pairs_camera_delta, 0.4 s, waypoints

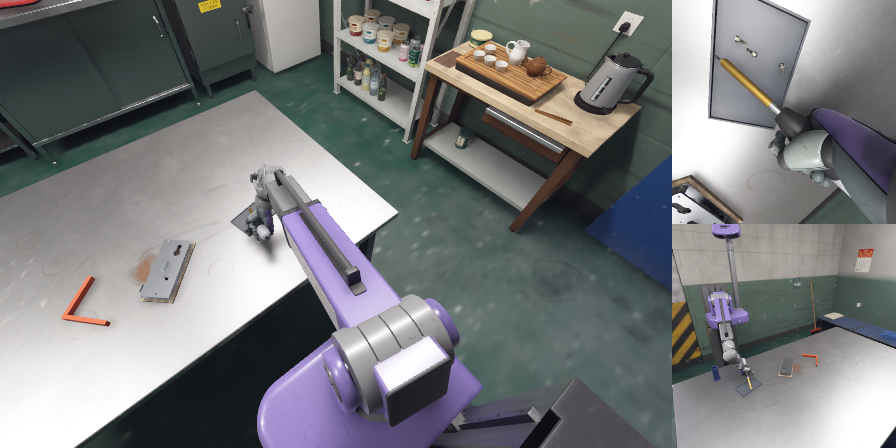R -292 42 1013, -75 66 3, 47 51 72, 0, tips 36 65 102, 19 31 73, 5 29 74, -8 26 69, -20 27 70. Base. Head -38 55. Camera 894, 0 -57 -82

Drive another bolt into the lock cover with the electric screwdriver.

position x=-3 y=-2 z=+1 rotation rx=-0.2 ry=+0.2 rz=-0.2 thumb thumb_x=-1 thumb_y=+4 thumb_z=-3 index index_x=+0 index_y=-1 index_z=-9 middle middle_x=+0 middle_y=+0 middle_z=+0 ring ring_x=+0 ring_y=+2 ring_z=-18 little little_x=+2 little_y=+0 little_z=-20 | base forward=+0 left=+0 turn_left=+0.0 | head pan=+0.2 tilt=+0.0
